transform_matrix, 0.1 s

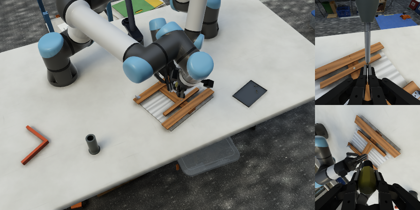R 563 -27 252, -53 10 -84, 67 -55 -49, 33. L 441 -5 104, 73 -13 -67, -17 -98 0, 2. Camera 1210 -422 1073, -56 26 -78, 43 90 -1
right matrix: 0.515 0.674 -0.529 0.563 0.827 -0.553 0.101 -0.027 -0.225 -0.490 -0.842 0.252; gripper: 0.033
left matrix: 0.655 -0.175 0.735 0.441 -0.117 -0.985 -0.130 -0.005 0.746 -0.001 -0.666 0.104; gripper: 0.002

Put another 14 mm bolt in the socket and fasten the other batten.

right matrix: 0.514 0.673 -0.531 0.563 0.827 -0.552 0.101 -0.027 -0.225 -0.492 -0.841 0.253; gripper: 0.022
left matrix: 0.655 -0.175 0.735 0.442 -0.117 -0.985 -0.130 -0.006 0.746 -0.001 -0.666 0.106; gripper: 0.000
